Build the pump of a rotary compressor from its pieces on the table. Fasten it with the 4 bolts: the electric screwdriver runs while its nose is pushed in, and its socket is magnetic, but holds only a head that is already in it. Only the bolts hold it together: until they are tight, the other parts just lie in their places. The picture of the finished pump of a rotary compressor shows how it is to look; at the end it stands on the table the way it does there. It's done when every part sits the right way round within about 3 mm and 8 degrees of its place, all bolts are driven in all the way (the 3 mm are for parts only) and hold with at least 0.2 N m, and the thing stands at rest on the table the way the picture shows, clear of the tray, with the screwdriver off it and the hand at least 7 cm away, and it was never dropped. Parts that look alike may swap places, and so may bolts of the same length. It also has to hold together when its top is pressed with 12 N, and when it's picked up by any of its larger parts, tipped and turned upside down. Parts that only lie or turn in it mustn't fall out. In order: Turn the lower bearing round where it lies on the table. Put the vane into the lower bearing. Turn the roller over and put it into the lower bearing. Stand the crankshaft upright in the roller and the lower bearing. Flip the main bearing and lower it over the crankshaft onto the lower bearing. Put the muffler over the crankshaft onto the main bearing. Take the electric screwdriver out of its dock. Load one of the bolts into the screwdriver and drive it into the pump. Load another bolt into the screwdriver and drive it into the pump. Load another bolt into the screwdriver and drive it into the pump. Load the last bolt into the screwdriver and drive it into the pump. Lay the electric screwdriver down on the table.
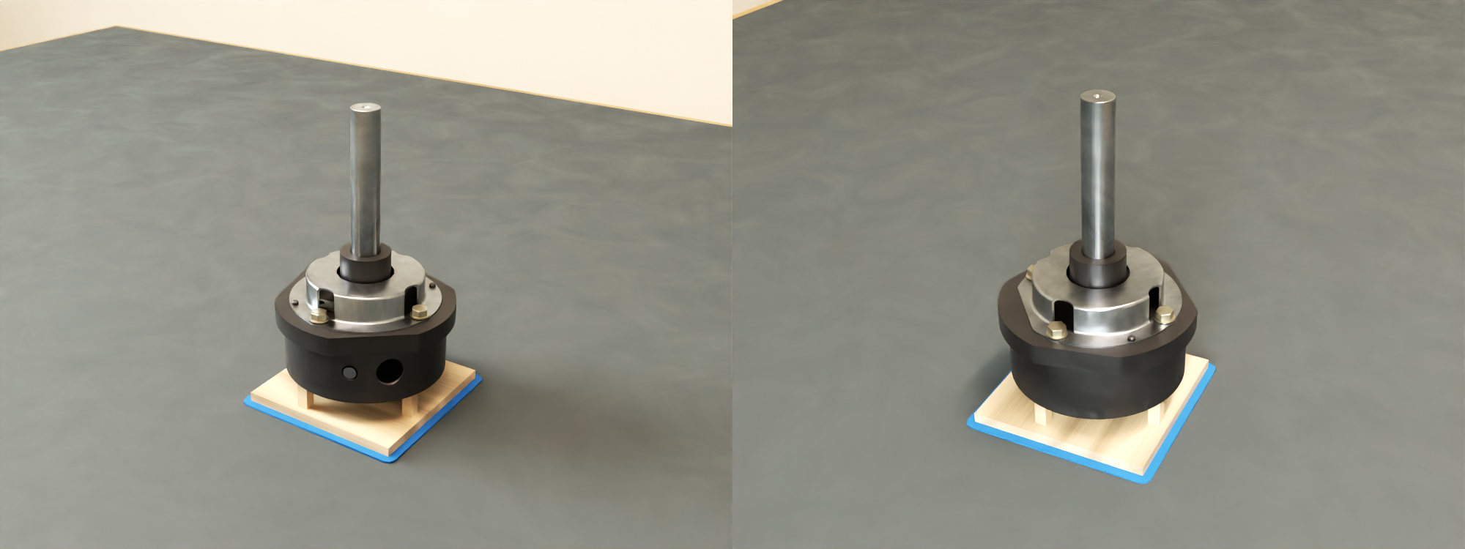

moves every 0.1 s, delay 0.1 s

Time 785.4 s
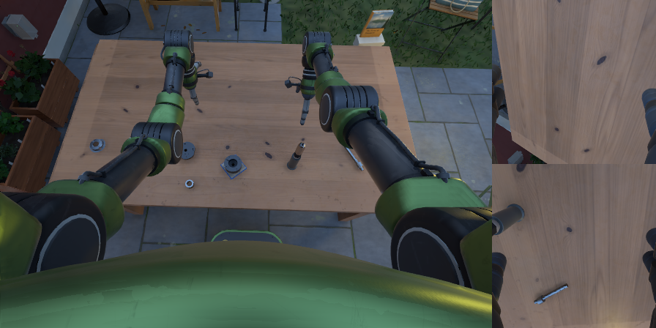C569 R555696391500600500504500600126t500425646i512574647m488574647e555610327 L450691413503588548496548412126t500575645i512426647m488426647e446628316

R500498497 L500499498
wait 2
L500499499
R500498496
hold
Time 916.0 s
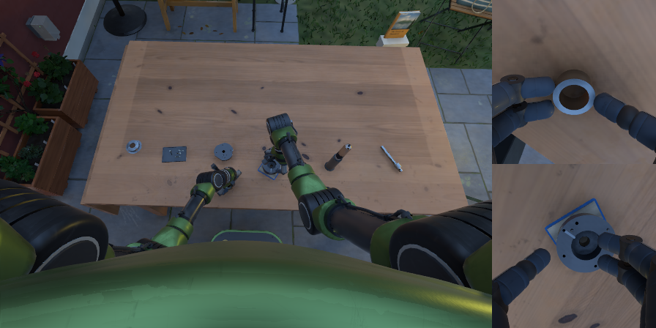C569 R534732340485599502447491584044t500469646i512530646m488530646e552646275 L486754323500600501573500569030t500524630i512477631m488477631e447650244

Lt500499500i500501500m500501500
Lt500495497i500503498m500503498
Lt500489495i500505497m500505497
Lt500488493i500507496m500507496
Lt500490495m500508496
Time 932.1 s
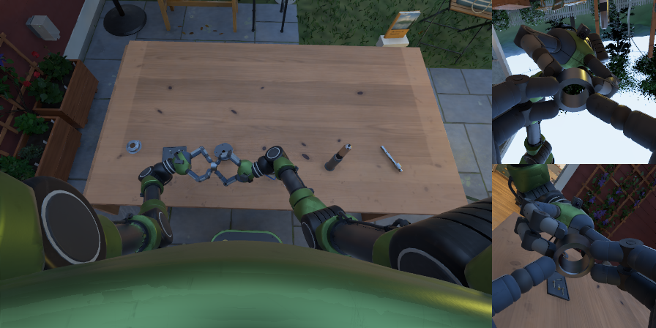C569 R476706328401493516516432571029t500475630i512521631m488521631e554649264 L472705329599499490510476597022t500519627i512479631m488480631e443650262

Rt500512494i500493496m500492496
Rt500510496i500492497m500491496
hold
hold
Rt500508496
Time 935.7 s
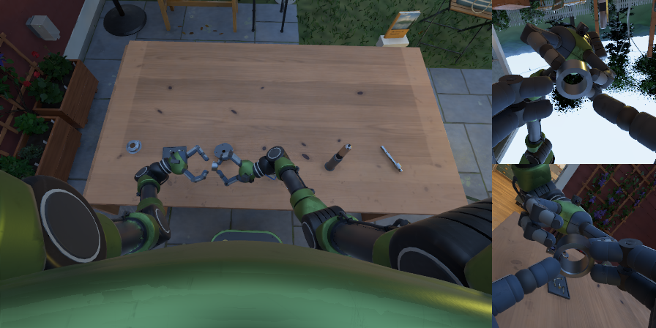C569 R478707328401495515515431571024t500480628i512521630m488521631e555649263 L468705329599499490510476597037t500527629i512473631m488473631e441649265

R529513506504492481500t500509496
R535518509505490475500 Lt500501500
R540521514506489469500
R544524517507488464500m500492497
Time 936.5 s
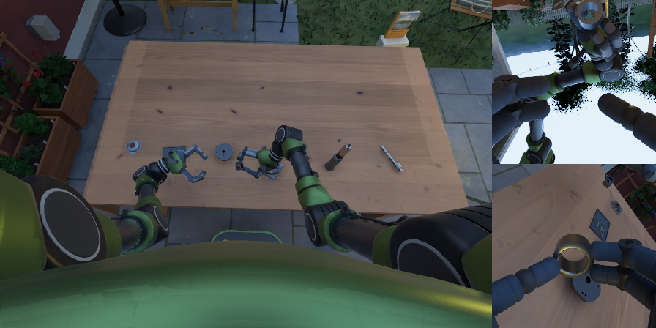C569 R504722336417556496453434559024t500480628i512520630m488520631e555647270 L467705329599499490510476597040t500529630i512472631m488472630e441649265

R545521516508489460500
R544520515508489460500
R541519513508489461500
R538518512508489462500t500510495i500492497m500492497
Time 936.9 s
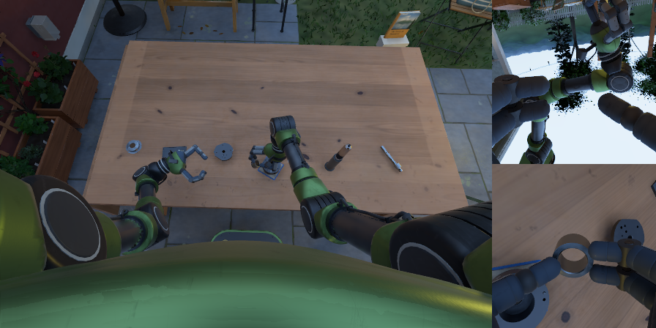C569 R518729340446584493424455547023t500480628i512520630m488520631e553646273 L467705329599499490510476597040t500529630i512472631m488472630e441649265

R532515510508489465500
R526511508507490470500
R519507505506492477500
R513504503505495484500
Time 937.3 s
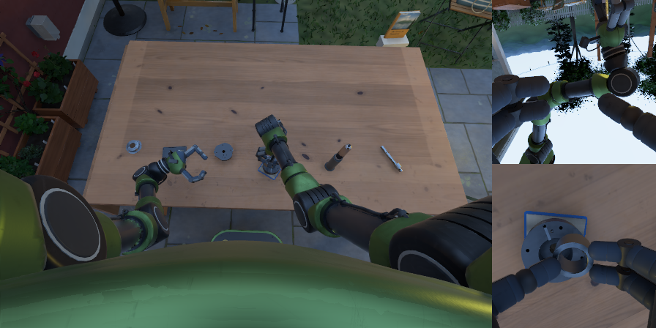C569 R531735345487599497406489533023t500480628i512520631m488520631e548644277 L467705329599499490510476597040t500529630i512472631m488472630e441649265

R507502501503497490500
hold
hold
hold
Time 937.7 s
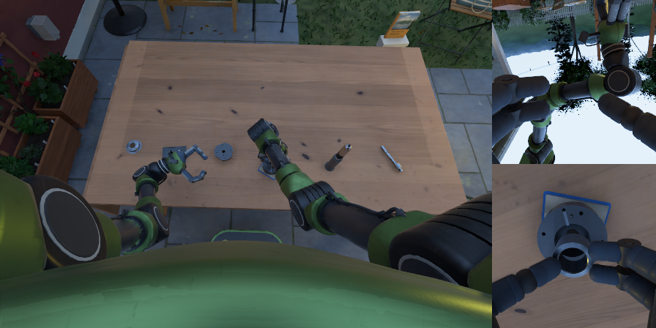C569 R534736345499600500404499529023t500480628i512520631m488520631e547644278 L467705329599499490510476597040t500529630i512472631m488472630e441649265

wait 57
Rt500510494
hold
hold
hold
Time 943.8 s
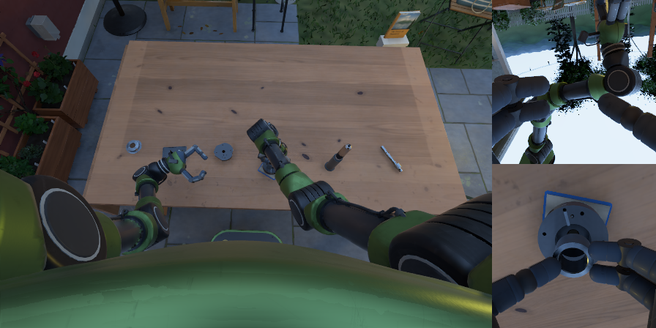C569 R534736345499600500404499529023t500481628i512520631m488520631e547644278 L467705329599499490510476597040t500529630i512472631m488472630e441649265

Rt500510495
Rm500492497
hold
hold
hold
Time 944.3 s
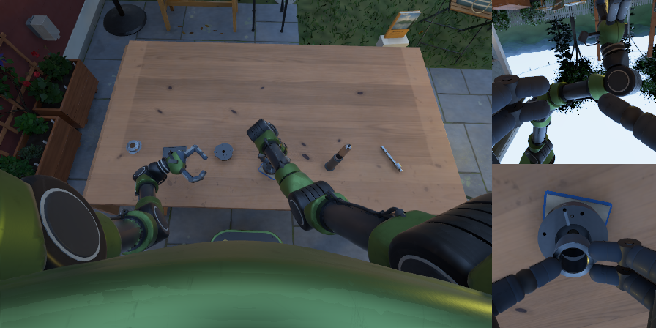C569 R534736345499600500404499529023t500481628i512520631m488520631e547644278 L467705329599499490510476597040t500529630i512472631m488472630e441649265

Ri500492496
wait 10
R501501499502500499500
R500504499505500498500
R500507498509500496500
R499509497512500496500
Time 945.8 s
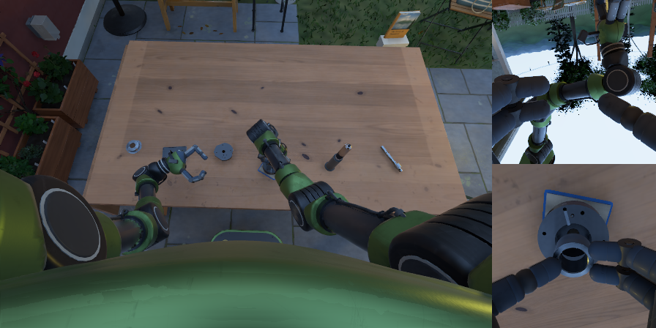C569 R534737346500600503404499529023t500481628i512520631m488520631e547644276 L467705329599499490510476597040t500529630i512472631m488472630e441649265

R500508497512500496500
R500506498509500497500
hold
R500501499503500499500
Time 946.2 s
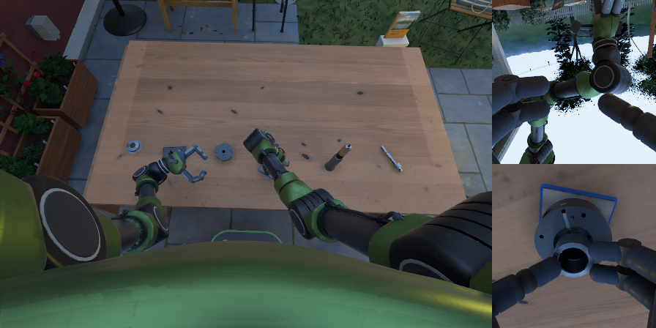C569 R534740345505599515404500529023t500481628i512520631m488520631e547646273 L467705329599499490510476597040t500529630i512472631m488472630e441649265

hold
hold
hold
hold
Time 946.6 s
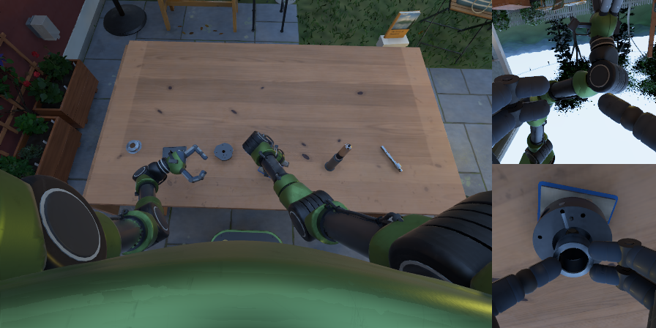C569 R533740345506598517404500529023t500481628i512520631m488520631e547646272 L467705329599499490510476597040t500529630i512472631m488472630e441649265

R501500499
R501501499
R501502499
R500503499499500501500
R500504499
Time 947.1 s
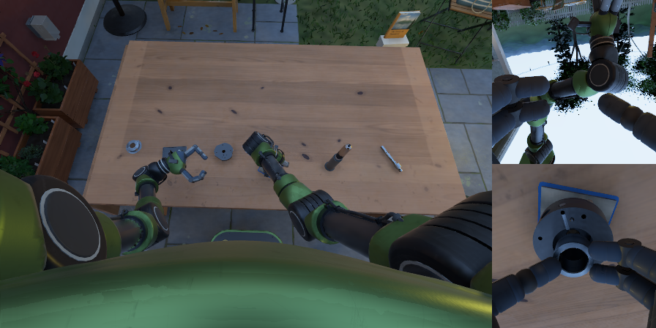C569 R534741345506598517404500529023t500481628i512520631m488520631e547646272 L467705329599499490510476597040t500529630i512472631m488472630e441649265

R500503498498500501500
R500502498498500500500
R500502499495500500500
R500503499492500501500
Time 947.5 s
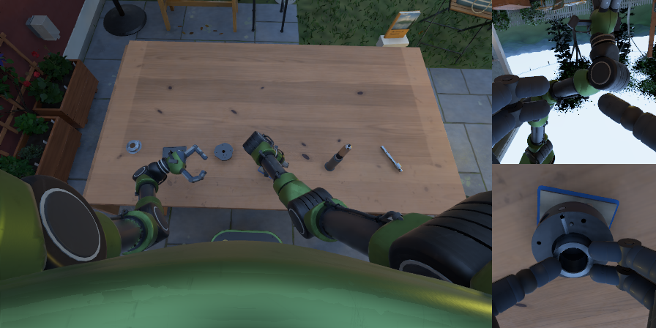C569 R533742345505599515404500529023t500481628i512520631m488520631e546645274 L467705329599499490510476597040t500529630i512472631m488472630e441649265

R500503501489500502500m500492496
R500504501489500502500
R500504501491500502500
R501505499494500501500t500509495
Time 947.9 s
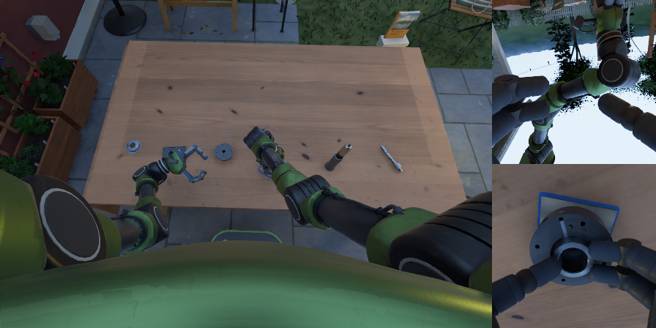C569 R533744345503600503404502529023t500481628i512520631m488520631e544642281 L467705329599499490510476597040t500529630i512472631m488472630e441649265

R501505499
R501505499
R500504499
R501503499
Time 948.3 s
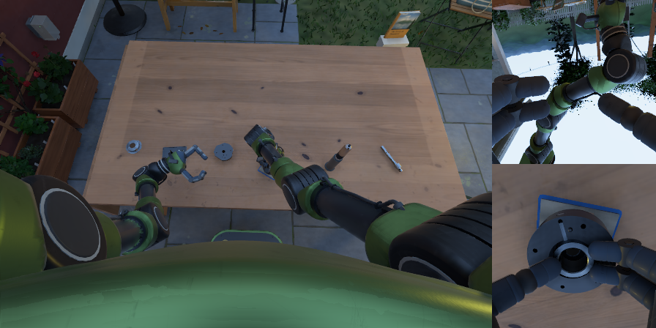C569 R529747340503600499404503529023t500481628i512520631m488520631e537639282 L463706323599499490510476597040t500529630i512472631m488472630e436650259

hold
R501501498
Rt500510495
hold
L501499499
R501499499
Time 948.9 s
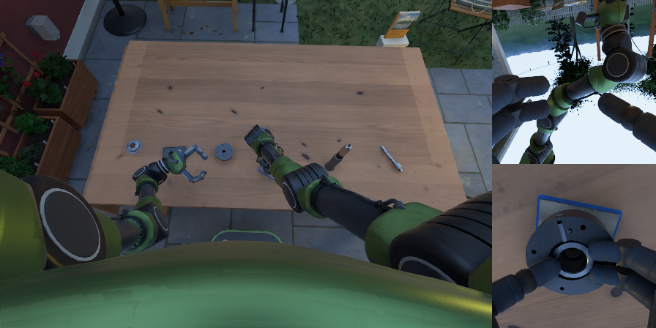C569 R533747345502600499404502529023t500480628i512520630m488520631e542638288 L467705329599499490510476597040t500529630i512472631m488472630e441649265

Rm500493498
hold
hold
hold
hold
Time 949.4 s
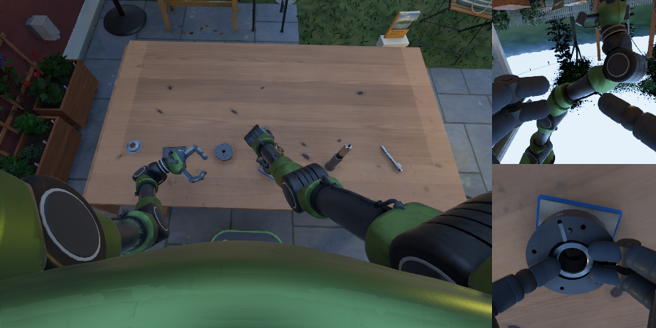C569 R529747340502600499404503529023t500480628i512520630m488520631e537639282 L463706324599499490510476597040t500529630i512472631m488472630e437650259

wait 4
Rt500507496i500495497m500495498
Rt500502499i500498499m500498499
R500499499t500499500i500501500m500501500
R500496499t500497500i500503500m500503500
R500491499t500499500i500501500m500501500
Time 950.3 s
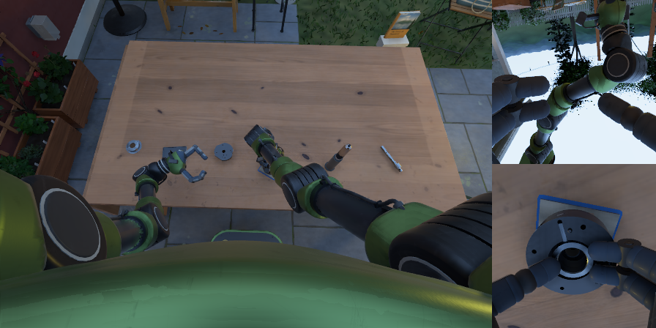C569 R533746345503600499404503529023t500480628i512520630m488520631e542638288 L467705329599499490510476597040t500529630i512472631m488472630e441649265

R500482499t500494500i500506500m500506500
R501475498t500493501i500506500m500506500
R501473498i500506500m500506500
R501478498t500496501
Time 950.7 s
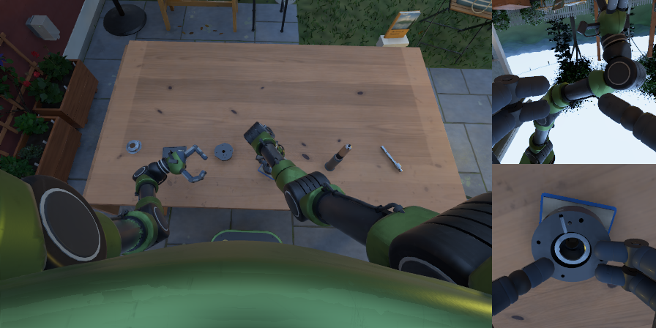C569 R529740340503600499404503529037t500473629i512527630m488527631e540643276 L463706323599499490510476597040t500529630i512472631m488472630e437650259

R501486498
R501493499
hold
hold
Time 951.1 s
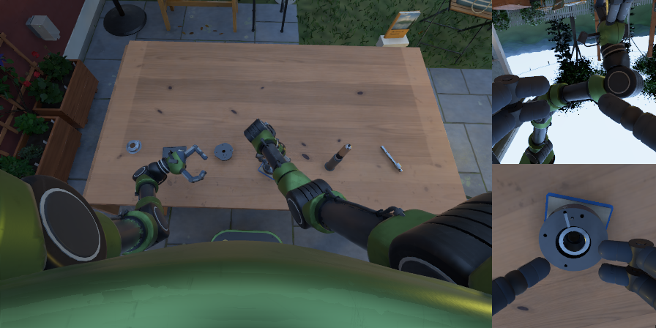C569 R533736345503600499404503529040t500471629i512528630m488528631e545643279 L467705329599499490510476597040t500529630i512472631m488472630e441649265

hold
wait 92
R501500497
R502500495501500500500
R503501492
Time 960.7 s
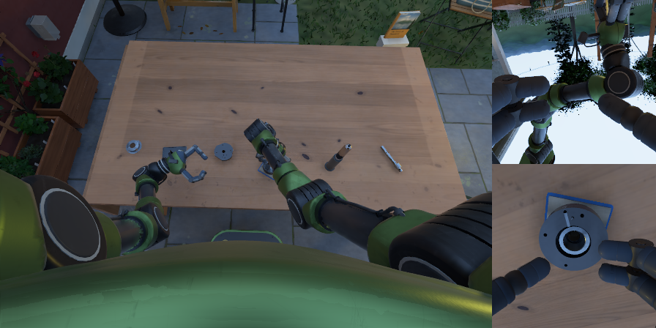C569 R533736345503600499404503529040t500471629i512528630m488528631e546643279 L467705329599499490510476597040t500529630i512472631m488472630e441649265

R504501491502500501500
R505501490
R506501489502500501500
R505501490
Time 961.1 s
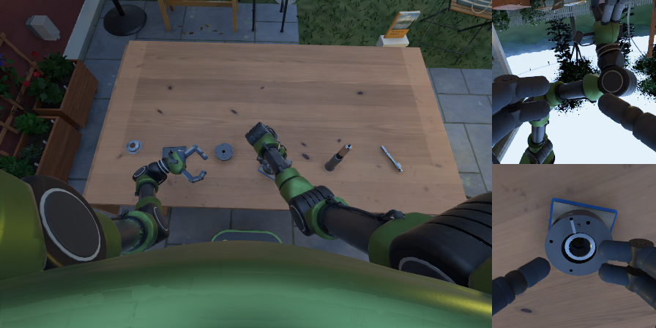C569 R535736342502600501404501529040t500471629i512528630m488528631e548645274 L467705329599499490510476597040t500529630i512472631m488472630e441649265

R504501491
R503501493
hold
hold
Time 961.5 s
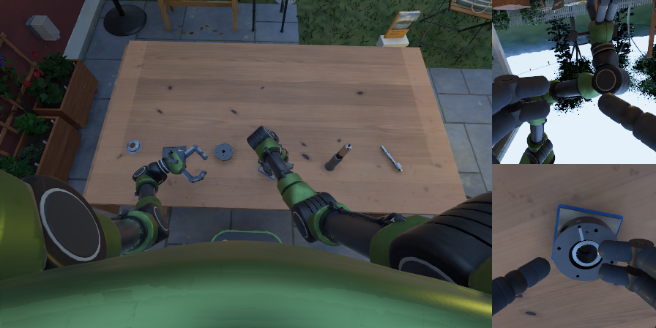C569 R535737339502600502404501529040t500471629i512528630m488528631e549646271 L467705329599499490510476597040t500529630i512472631m488472630e441649265

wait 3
B500499500
B499494500
B498486500
R502499499501500501500 B496478500
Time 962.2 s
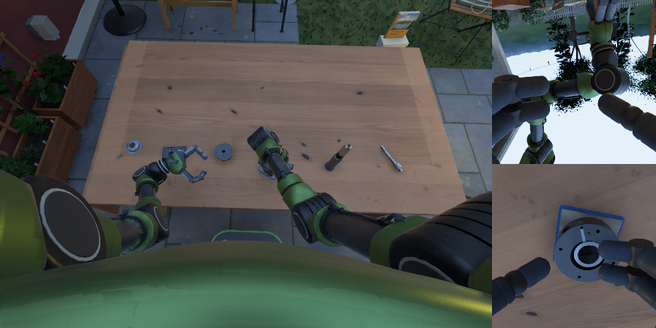C569 R537737339502600502404501529040t500471629i512528630m488528631e552646270 L468705329599499490510476597040t500529630i512472631m488472630e444649264

B495470500
B494463500
B493456500
B491450500
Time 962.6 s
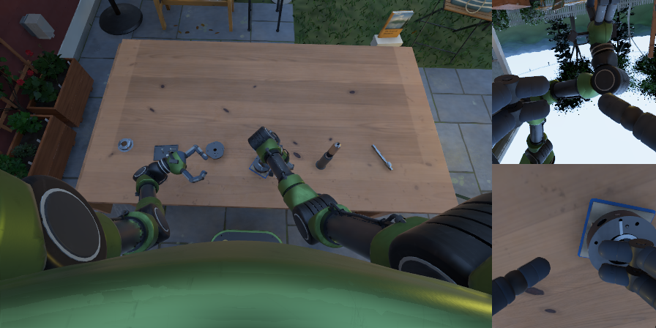C569 R534737340501600503404500529040t500471629i512528630m488528631e548647271 L465706330599499490510476597040t500529630i512472631m488472630e440649265

B490445500
B490440500
B490436500
B489433500
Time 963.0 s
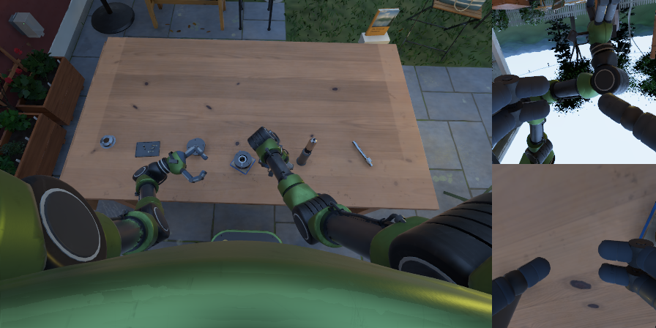C569 R538740338501600503405500530040t500471629i512528630m488528631e555650268 L470709328599499488511476596040t500529630i512472631m488472630e447653263

B488432500
B488431500
B489430500
B489431500
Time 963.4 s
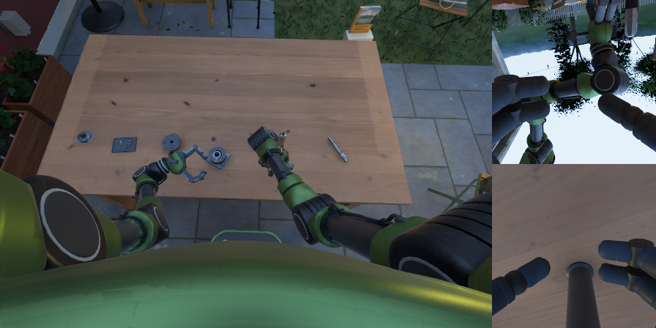C569 R533738339501600503404500528040t500471629i512528630m488528631e547647270 L465706328600499491509476597040t500529630i512472631m488472630e439650263

B489433500
B489436500
B490440500
B491444500
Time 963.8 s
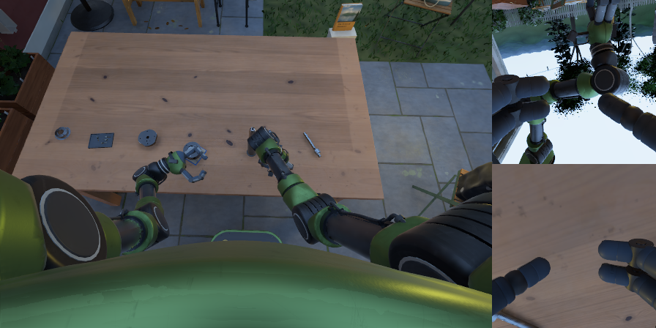C569 R539740338501600503404500529040t500471629i512528630m488528631e556649269 L471708328600499490509476597040t500529630i512472631m488472630e448651262

B491449500
B492456500
B494463499
B495470500
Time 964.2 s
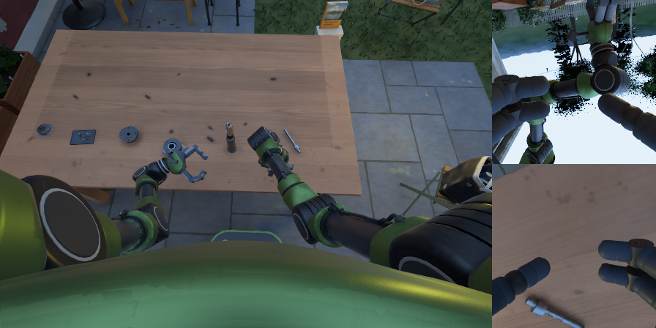C569 R535741338501600503404500529040t500471629i512528630m488528631e550650268 L466709327599499490510476597040t500529630i512472631m488472630e441653263

B496477500
B497485500
B499493500
hold
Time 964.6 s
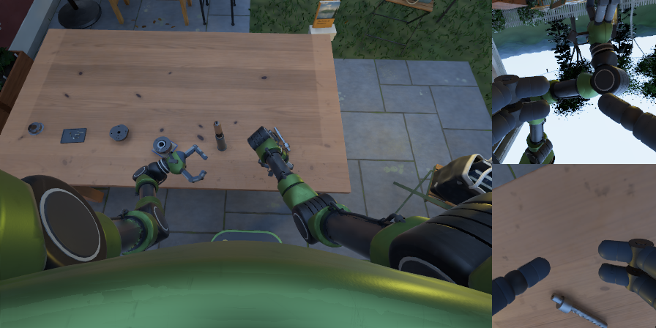C569 R532741339501600503404500529040t500471629i512528630m488528631e545651270 L463709328600499490509476597040t500529630i512472631m488472630e437653264

hold
hold
hold
hold
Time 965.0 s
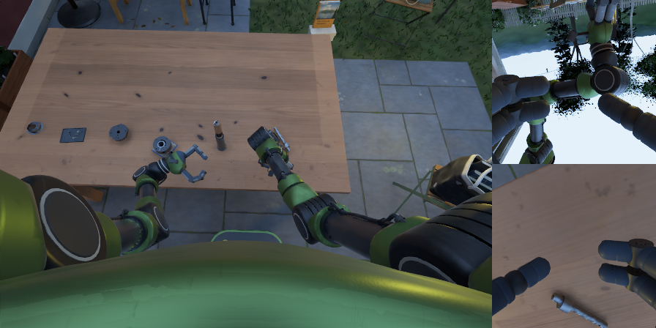C569 R532741339501600503404500529040t500471629i512528630m488528631e546651270 L463710328599499490509476597040t500529630i512472631m488472630e438653264

hold
hold
hold
hold
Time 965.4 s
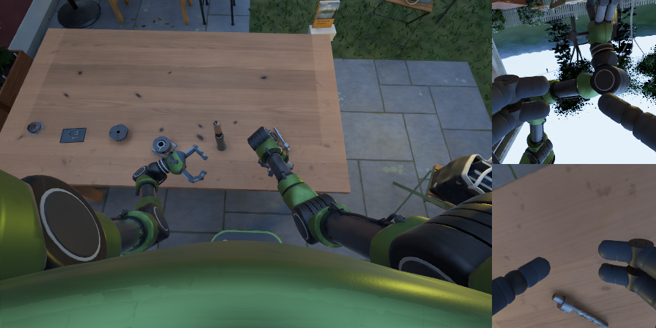C569 R532741339501600503404500529040t500471629i512528630m488528631e546651270 L463710328599499490509476597040t500529630i512472631m488472630e437653264

hold
hold
hold
hold
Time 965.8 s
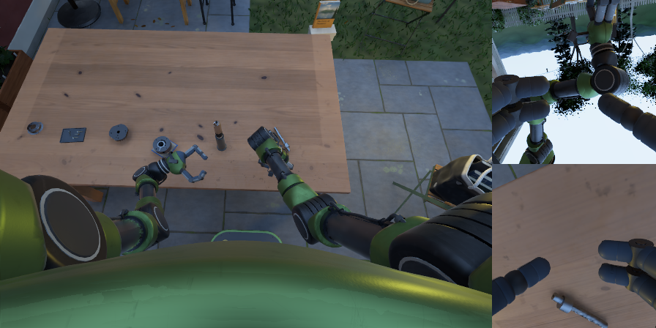C569 R532741339501600503404500529040t500471629i512528630m488528631e546651270 L464710328599499490509476597040t500529630i512472631m488472630e438653264

hold
hold
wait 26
R500496500501500501500 L500496499
R499492502503500501500 L500491499
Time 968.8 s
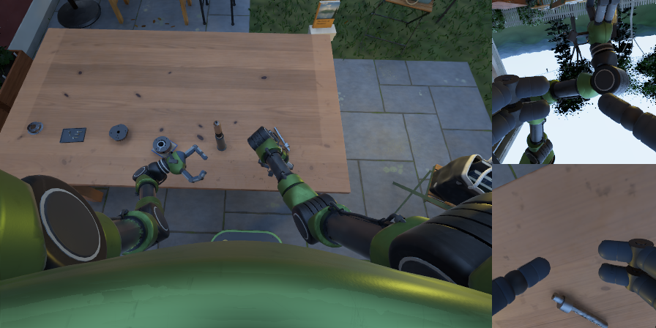C569 R532741339501600503404500529040t500471629i512528630m488528631e546651270 L463710328599499490509476597040t500529630i512472631m488472630e437653264

R498484505506500502500 L500483500
R497476509508500503500 L500475501
R495465512511500505500 L500464500
R494456515514500506500 L500455500
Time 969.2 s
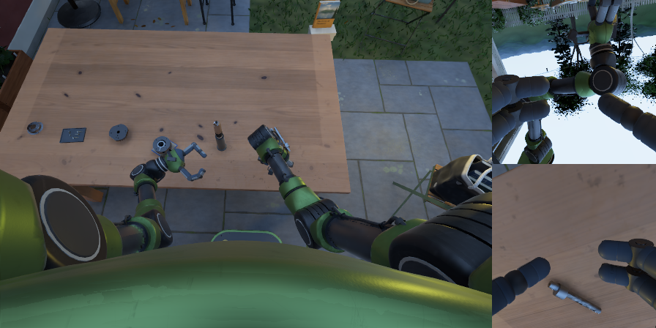C568 R531732345498599511404494529040t500471629i512528630m488528631e548650268 L464700332599499489510476597040t500529630i512472631m488472630e441652261

R493448517517500507500 L501448499
R492444518518500508500 L501446498
R492441518519500508500 L502450497
R492440518518500508500 L502457497
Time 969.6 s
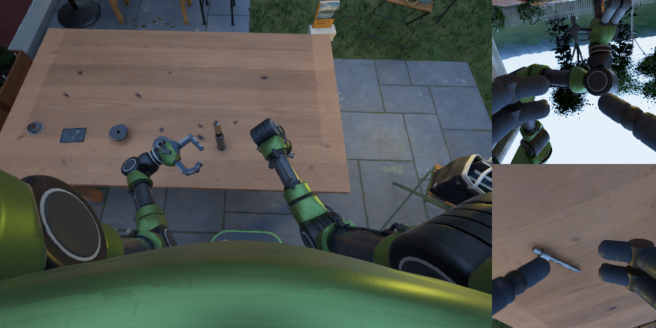C569 R528716348489595530405481526040t500471629i512528630m488528631e551654257 L463685329599500490510476597040t500529630i512472631m488472630e446655248

R493442517518500508500 L502468497
R494444516517500508500 L501478498
R495451513515500507500 L501487499
R496458510513500505500
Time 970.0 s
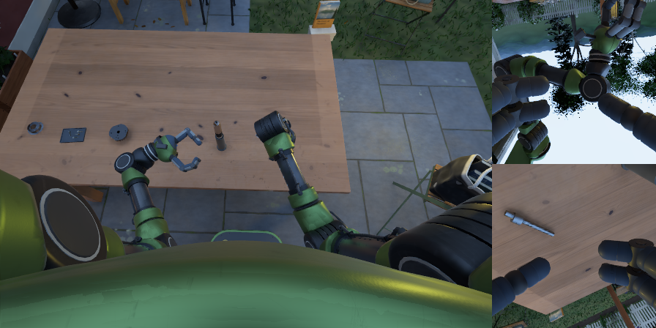C569 R525697355481585548408468521040t500471629i512528630m488528631e553654253 L464676328599499490510476597040t500529630i512472631m488472630e448655245

R497469507510500504500
R497478505507500503500
R498488502
R499494500
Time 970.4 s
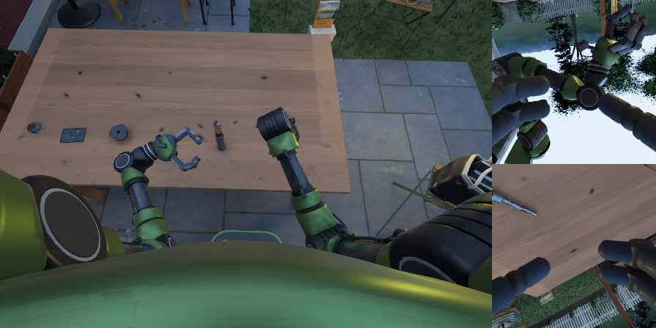C569 R524688357478580556409462518040t500471629i512528630m488528631e554655252 L464676328599499490510476597040t500529630i512472631m488472630e448655245

hold
R501499499
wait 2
R500500499 L501500498
R500504499e500504500 L500504498e500504500
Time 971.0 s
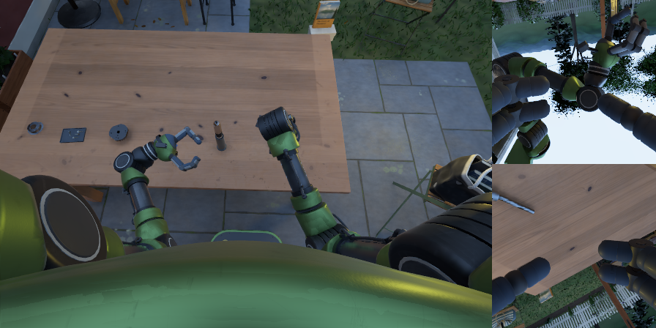C569 R524688357478580556409462518040t500471629i512528630m488528631e554655252 L464676328599499490510476597040t500529630i512472631m488472630e448655245

R500509499e500510500 L500509499e500510500
R501516499e500517500 L500516499e500517500
R501522499e500523500 L501521499e500523500
R501527499e500529500 L501527499e500529500
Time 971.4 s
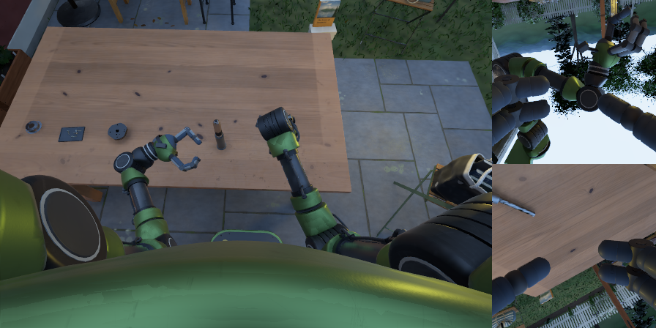C569 R520688358478580556409462518040t500471629i512528630m488528631e549654252 L459676329599499489510476597040t500529630i512472631m488472630e443654246

R500532499e500534500 L501532499e500534500
R500537499e500539501 L500537499e500539500
R500541499e500544501 L500541499e500544500
R500544499e500550501 L500544499e501550499
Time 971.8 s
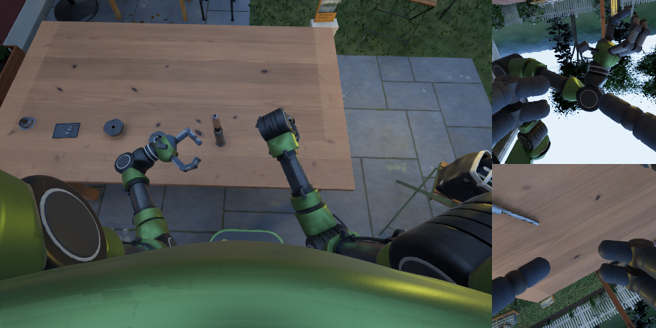C569 R527690360478580556409462518040t500471629i512528630m488528631e558655254 L467678331600499490509476597040t500529630i512472631m488472630e452655248

R501545499e499556501 L500546499e501556498
R501547498e499562502 L500547499e502562496
R501546498e499568503 L500547499e503568495
R500545498e498573504 L501545499e504573493
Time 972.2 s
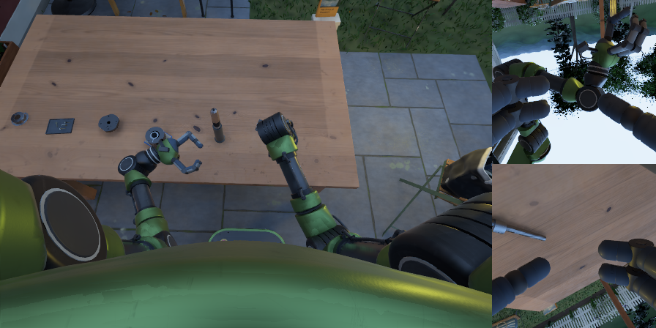C569 R526698353478580556409462518040t500471629i512528630m488528631e556656246 L466686324600499491509476597040t500529630i512472631m488472630e449657243

R500543499e498577504 L500543500e505577492
R500540499e498579505 L500540500e506579490
R501536499e498580505 L500536500e506580489
R501531499e498578505 L500532500e507579488
